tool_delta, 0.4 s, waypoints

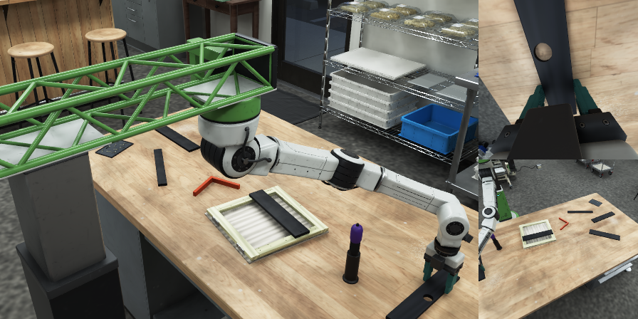R 579 1058 1131, 0 100 0, -66 0 75, 59. Base. Camera 1077, 0 49 87, 100 1 0

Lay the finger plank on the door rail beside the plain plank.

R501509464500500490490
